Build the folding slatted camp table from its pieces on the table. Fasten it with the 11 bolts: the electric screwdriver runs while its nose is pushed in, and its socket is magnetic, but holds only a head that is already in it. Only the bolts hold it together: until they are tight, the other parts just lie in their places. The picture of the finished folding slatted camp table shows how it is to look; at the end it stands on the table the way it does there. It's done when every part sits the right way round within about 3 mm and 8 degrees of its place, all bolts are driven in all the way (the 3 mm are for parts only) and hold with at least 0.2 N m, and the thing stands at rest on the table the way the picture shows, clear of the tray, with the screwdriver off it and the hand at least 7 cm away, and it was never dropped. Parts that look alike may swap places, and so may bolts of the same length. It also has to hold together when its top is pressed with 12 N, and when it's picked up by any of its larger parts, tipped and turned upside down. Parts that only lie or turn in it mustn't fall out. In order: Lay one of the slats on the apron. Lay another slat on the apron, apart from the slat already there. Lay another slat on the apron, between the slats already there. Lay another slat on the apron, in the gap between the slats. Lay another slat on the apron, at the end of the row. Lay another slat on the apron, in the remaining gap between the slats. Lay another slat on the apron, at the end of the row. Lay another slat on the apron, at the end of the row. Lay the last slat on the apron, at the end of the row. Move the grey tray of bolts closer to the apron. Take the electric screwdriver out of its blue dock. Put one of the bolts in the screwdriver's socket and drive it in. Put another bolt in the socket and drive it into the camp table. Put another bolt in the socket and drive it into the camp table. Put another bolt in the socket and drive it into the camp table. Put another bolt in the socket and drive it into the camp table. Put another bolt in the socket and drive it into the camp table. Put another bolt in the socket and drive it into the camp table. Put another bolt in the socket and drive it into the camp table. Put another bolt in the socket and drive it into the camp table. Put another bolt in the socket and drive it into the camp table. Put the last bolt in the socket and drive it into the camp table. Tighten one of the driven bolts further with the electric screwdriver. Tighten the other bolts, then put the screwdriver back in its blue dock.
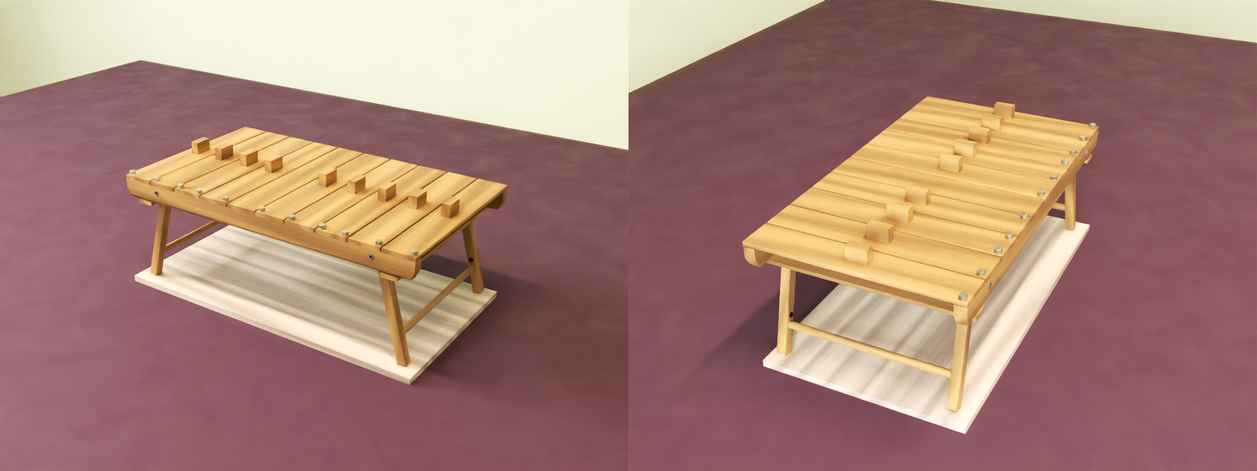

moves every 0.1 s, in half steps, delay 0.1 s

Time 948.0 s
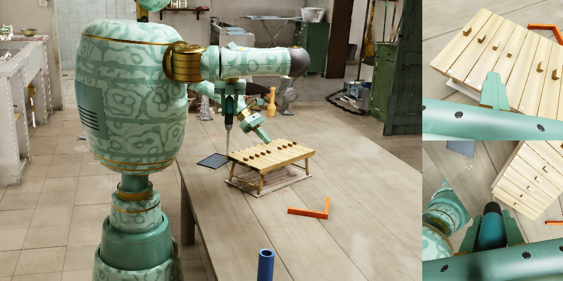C520 R521619653500600502600500496031e566558596 L565655682565565460447500415000e463592720

hold
hold
hold
hold
hold
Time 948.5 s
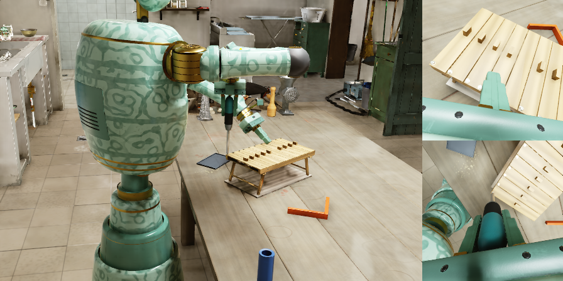C520 R521619653500600502600500496031e566558596 L565655682565565460447500415000e463592720

hold
hold
hold
hold
hold
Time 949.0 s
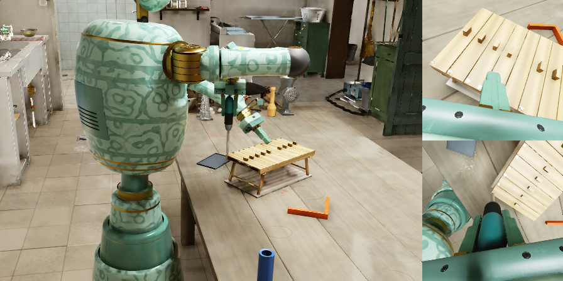C520 R521619653500600502600500496031e566558596 L565655682565565460447500415000e463592720

R500504500
R500508500
R499510499
R499512499
R500514500
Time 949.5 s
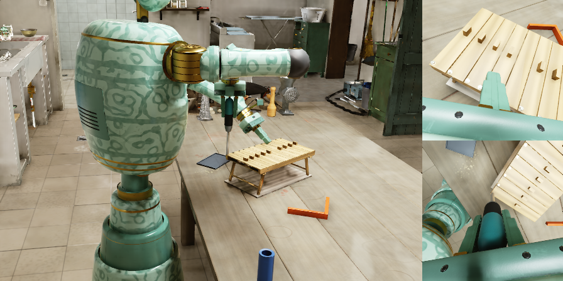C520 R521620653500600502600500496031e566560596 L565655682565565460447500415000e463592720

R500512500
hold
hold
hold
hold
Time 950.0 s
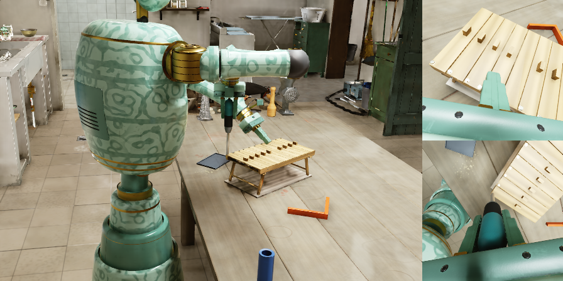C520 R521621653500600502600500497031e566560596 L565655682565565460447500415000e463592720

hold
hold
hold
hold
hold
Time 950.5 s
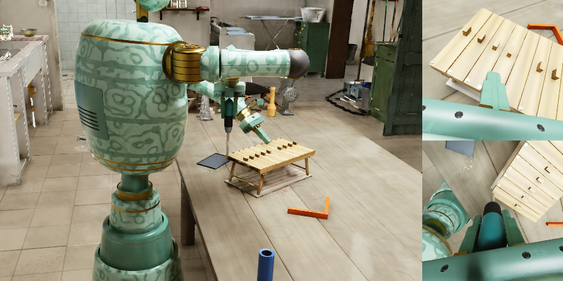C520 R521621653500600502600500496031e566560596 L565655682565565460447500415000e463592720

hold
hold
R500506500
R500504500
R500502500
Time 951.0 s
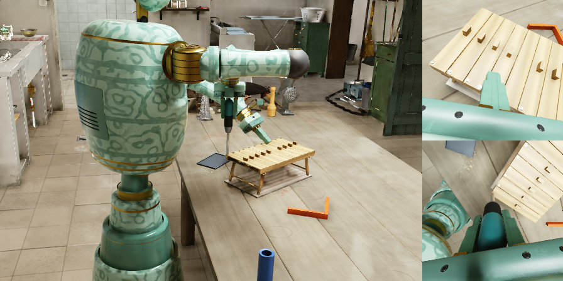C520 R521621653500600502600500496031e566560596 L565655682565565460447500415000e463592720

R499496499
R499490499
R504486502
R508482506
R517482512
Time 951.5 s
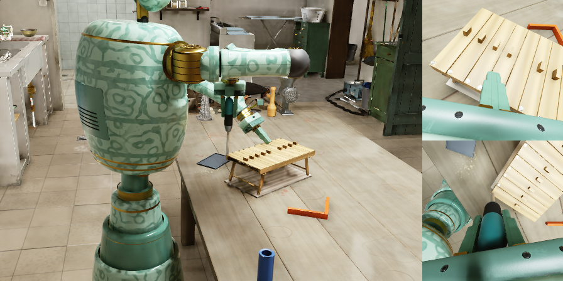C520 R522619653500600502600501496031e566558596 L565655682565565460447500415000e463592720

R523490519
R523494522
R523498522
R523498519
R522500518
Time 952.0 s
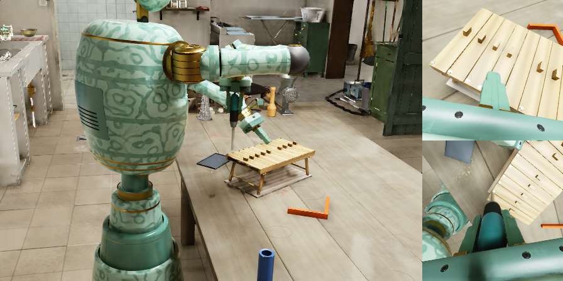C520 R527617658500600501600501496031e566557596 L565655682565565460447500415000e463592720

R519500515
R517500512
R514500509
R511500509
R507502507
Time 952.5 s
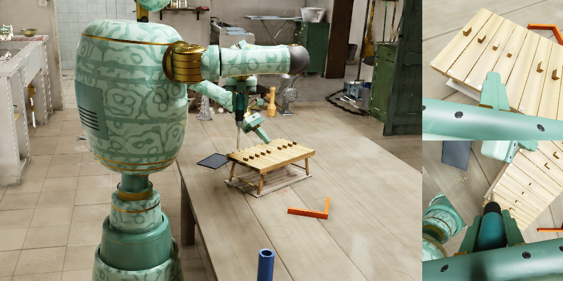C520 R532618661500600501600501496031e566557597 L565655682565565460447500415000e463592720

R504502504
hold
hold
hold
hold
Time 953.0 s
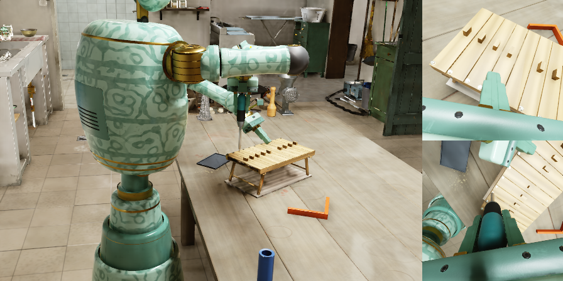C520 R533618663500600502600500496031e566557598 L565655682565565460447500415000e463592720

hold
hold
hold
hold
hold
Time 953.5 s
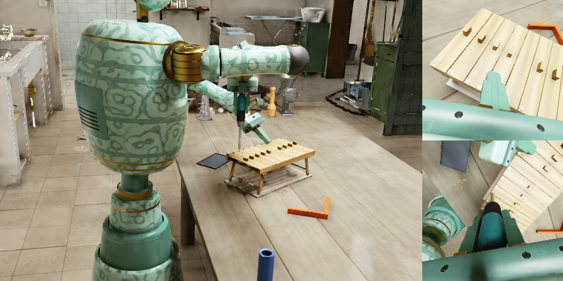C520 R533618663500600502600500496031e566557598 L565655682565565460447500415000e463592720

hold
hold
hold
hold
R500502500
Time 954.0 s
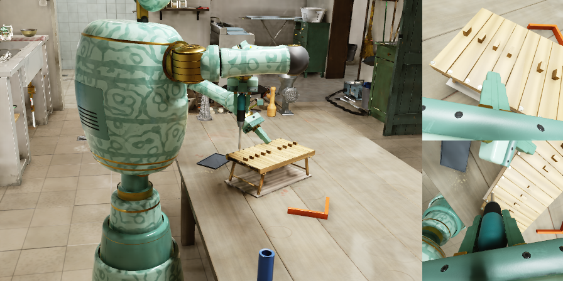C520 R533618663500600502600500496031e566557598 L565655682565565460447500415000e463592720

R500506500
R500508500
R500510500
R500514500
R500514500
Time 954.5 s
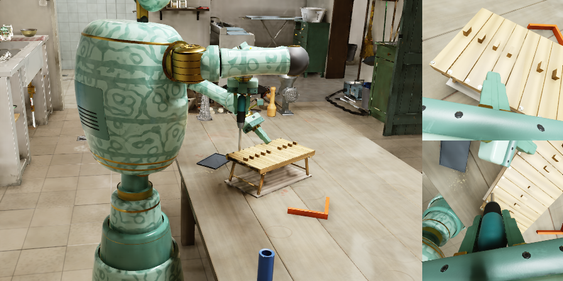C520 R533620663500600502600500496031e566558598 L565655682565565460447501415000e463592720

hold
R501510499
hold
hold
hold
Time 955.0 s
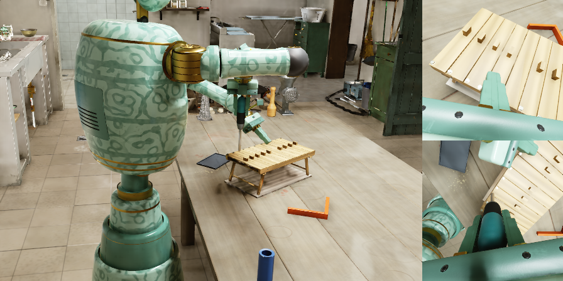C520 R533621663500600502600500497031e566559598 L565655682565565460447500415000e463592720

hold
hold
hold
hold
hold
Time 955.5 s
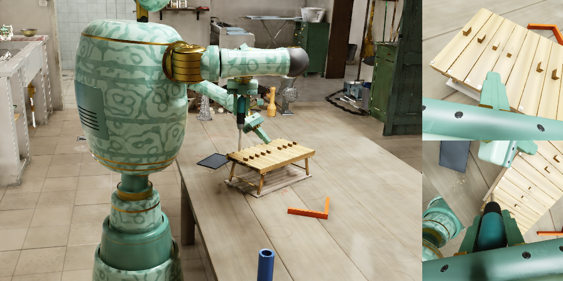C520 R533621663500600502600500496031e566559598 L565655682565565460447500415000e463592720

R500508500
hold
R500506497
R500502497
R500498497
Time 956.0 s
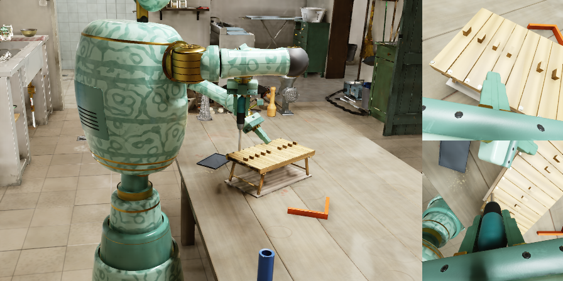C520 R533621663500600502600500496031e566559598 L565655682565565460447500415000e463592720

R500490497
R501486499
R504482502
R508482506
R512488510
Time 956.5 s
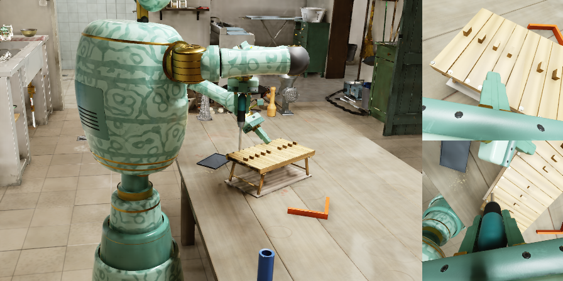C520 R533618663499600502600501496031e566557598 L565655682565565460447500415000e463592720

R515494513
R514500512
R510504507
R506506503
R504504502
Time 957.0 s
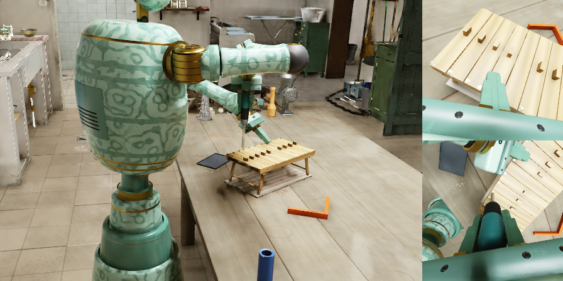C520 R537618666500600501600501496031e566557599 L565655682565565460447500415000e463592720

R501500501
hold
hold
hold
hold
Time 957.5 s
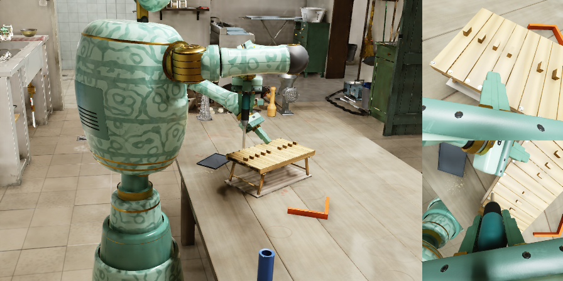C520 R537618666500600502600500496031e566557599 L565655682565565460447500415000e463592720

hold
hold
hold
hold
R500498500
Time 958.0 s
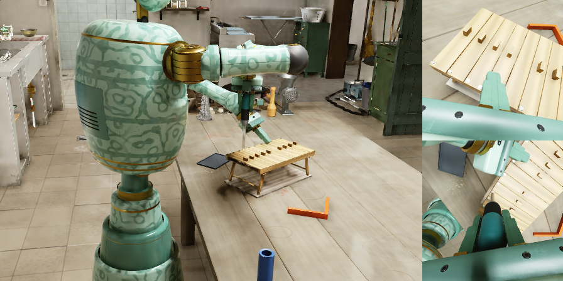C520 R537618666500600502600500496031e566557599 L565655682565565460447500415000e463592720

hold
hold
hold
hold
hold
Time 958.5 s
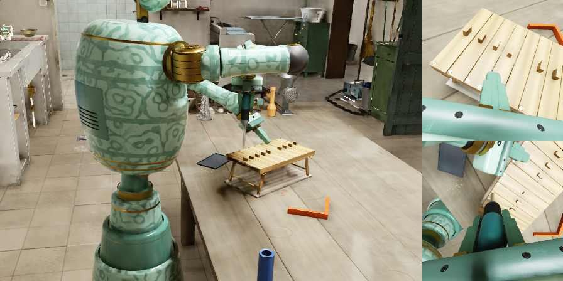C520 R537618666500600502600500496031e566557599 L565655682565565460447500415000e463592720

R499496501
hold
hold
R500500500
hold
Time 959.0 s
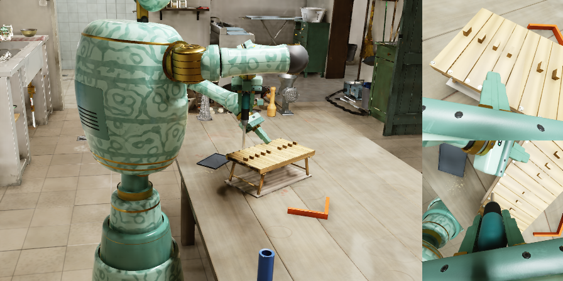C520 R537618666500600502600500496031e566557599 L565655682565565460447500415000e463592720

hold
hold
hold
hold
hold
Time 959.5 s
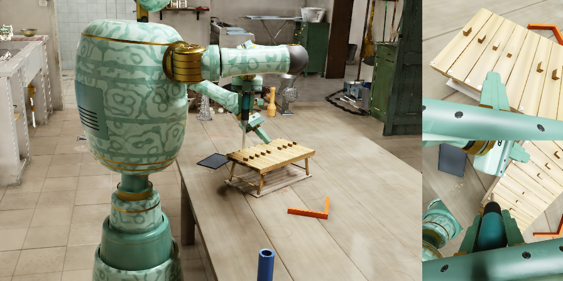C520 R537618666500600502600500496031e566557599 L565655682565565460447500415000e463592720

hold
hold
hold
hold
hold
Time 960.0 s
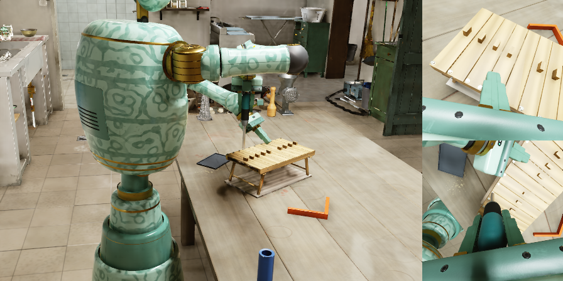C520 R537618666500600502600500496031e566557599 L565655682565565460447500415000e463592720

hold
hold
hold
hold
hold
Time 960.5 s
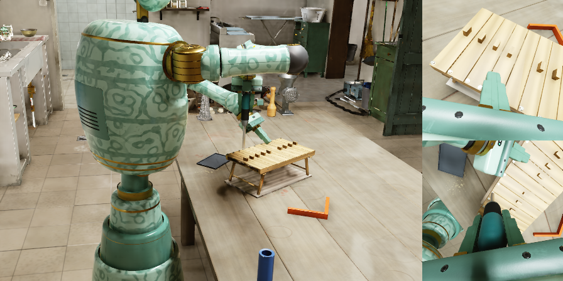C520 R537618666500600502600500496031e566557599 L565655682565565460447500415000e463592720

hold
hold
hold
hold
hold
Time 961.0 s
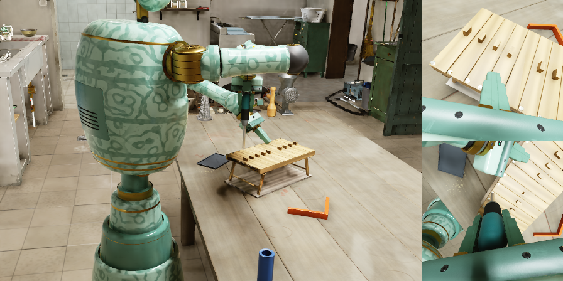C520 R537618666500600502600500496031e566557599 L565655682565565460447500415000e463592720

hold
hold
hold
hold
hold
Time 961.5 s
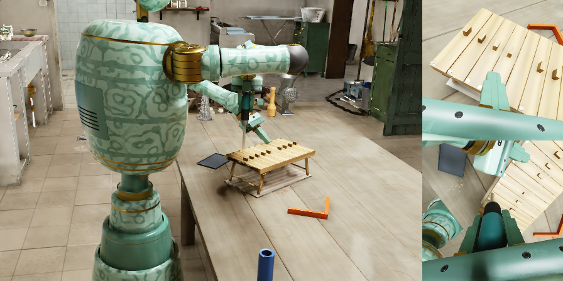C520 R537618666500600502600500496031e566557599 L565655682565565460447500415000e463592720

hold
hold
hold
hold
hold
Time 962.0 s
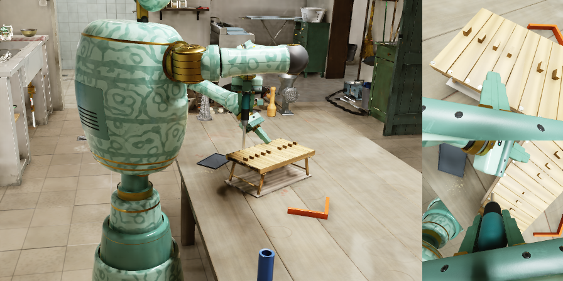C520 R537618666500600502600500496031e566557599 L565655682565565460447500415000e463592720

hold
hold
hold
hold
R500500500
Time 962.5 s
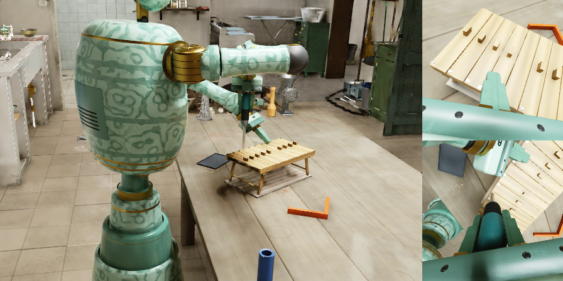C520 R537618666500600502600500496031e566557599 L565655682565565460447500415000e463592720

R500504503
R500510503
R500512500
R500512500
R500514500
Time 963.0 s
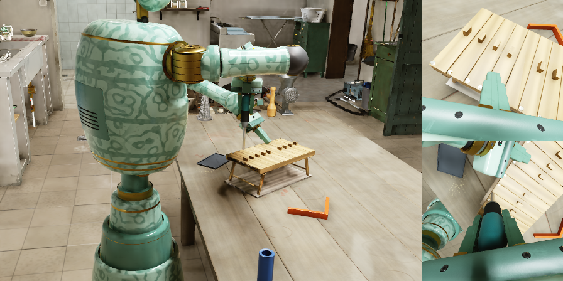C520 R537620667500600501600500496031e566558600 L565655682565565460447500415000e463592720

R500514500
hold
hold
hold
hold
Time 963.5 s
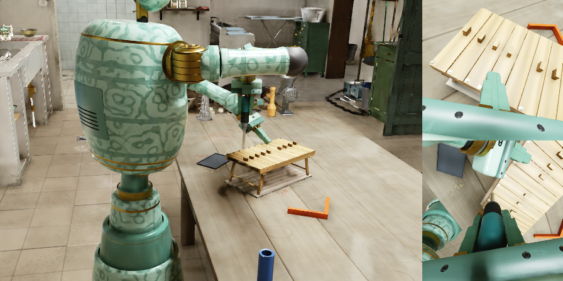C520 R537621667500600501600500496031e566558600 L565655682565565460447501415000e463592720

hold
hold
hold
hold
hold
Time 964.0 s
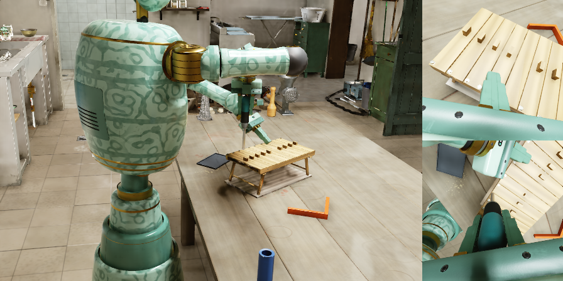C520 R537621667500600501600500496031e566558600 L565655682565565460447500415000e463592720

hold
hold
hold
hold
hold
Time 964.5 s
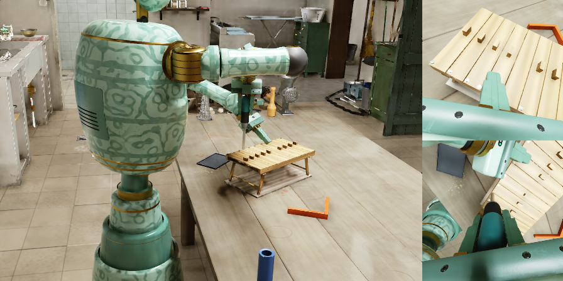C520 R537621667500600501600500496031e566558600 L565655682565565460447500415000e463592720

hold
hold
hold
hold
hold
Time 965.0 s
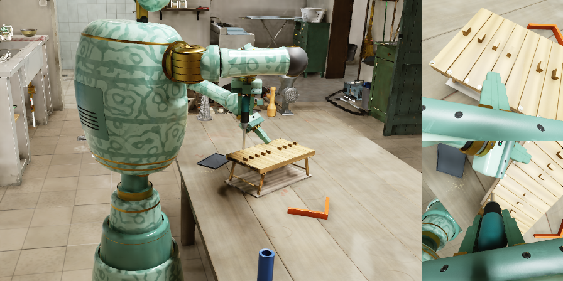C520 R537621667500600501600500496031e566558600 L565655682565565460447500415000e463592720

hold
hold
hold
hold
hold
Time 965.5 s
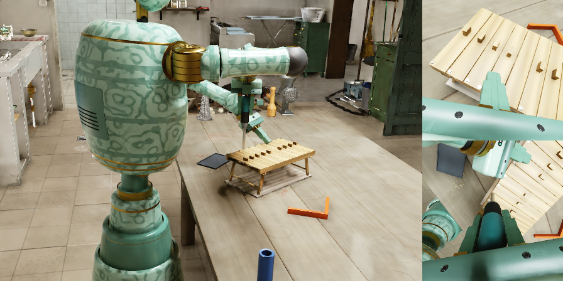C520 R537621667500600501600500496031e566558600 L565655682565565460447500415000e463592720

hold
hold
hold
hold
hold
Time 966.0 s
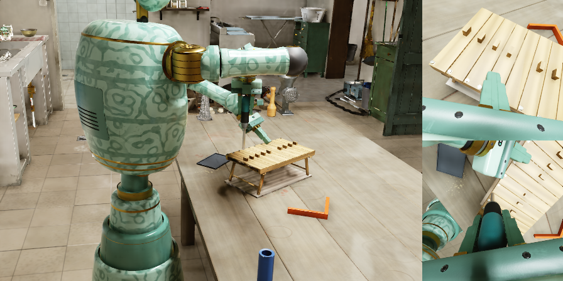C520 R537621667500600501600500496031e566558600 L565655682565565460447500415000e463592720

hold
hold
hold
hold
hold
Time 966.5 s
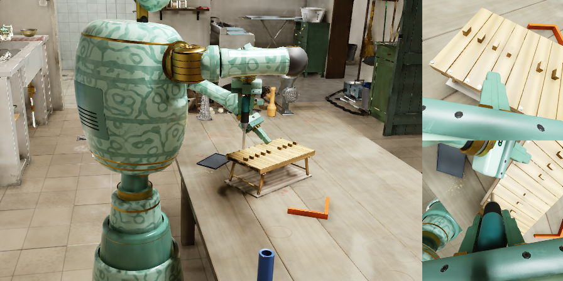C520 R537621667500600501600500496031e566558600 L565655682565565460447500415000e463592720

hold
hold
hold
hold
hold
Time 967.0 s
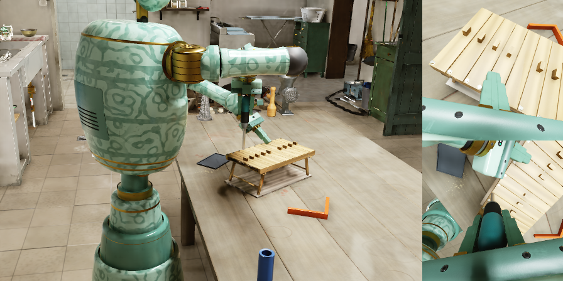C520 R537621667500600501600500496031e566558600 L565655682565565460447500415000e463592720

hold
hold
hold
hold
hold
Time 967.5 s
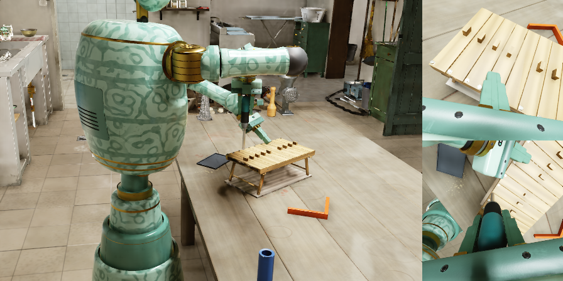C520 R537621667500600501600500496031e566558600 L565655682565565460447500415000e463592720

hold
Le504492499
Le513478499
Le517470498
Le519468496
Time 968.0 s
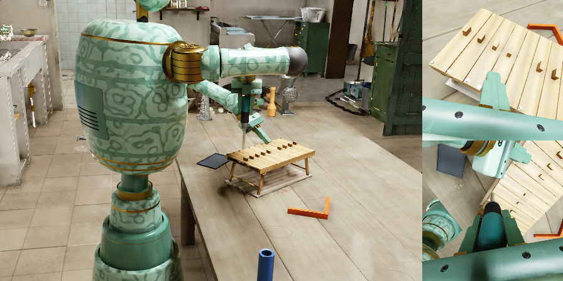C520 R537621667500600501600500496031e566558600 L564655682565565460447501415000e464590720

Le517470495
Le516474493
Le514478492
Le513480491
hold
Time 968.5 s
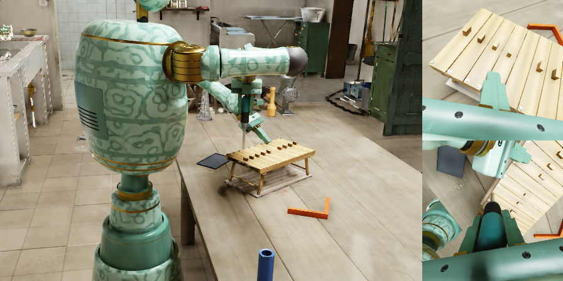C520 R537621667500600501600500496031e566559600 L564655682565565460447500415000e468582720

Le512484492
hold
Le512484489
R500508500
Le512484486
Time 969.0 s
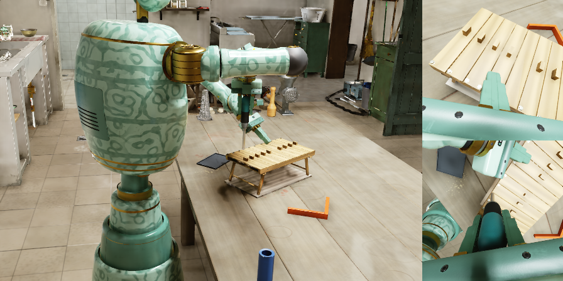C520 R537621667500600501600500496031e566559600 L564655682565565459447500415000e470578718

hold
Le512486486
R500510500
L500502500e512486486
L500496500
